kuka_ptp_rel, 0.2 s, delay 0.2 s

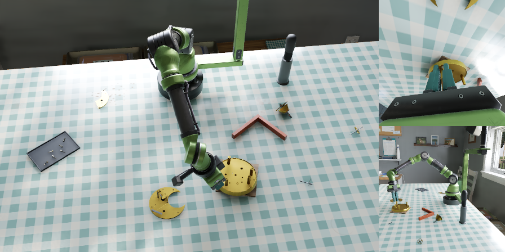R joints 18 50 27 77 -23 77 -135, 483 64 818, -16 33 -93, -90 -44 0, 11. Camera 1229 -98 1974, -64 7 -76, 11 99 0

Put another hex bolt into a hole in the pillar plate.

PTP_REL {A1 0.22, A2 -0.28, A3 0.05, A4 0.31, A5 0.09, A6 -0.28, A7 -0.06}
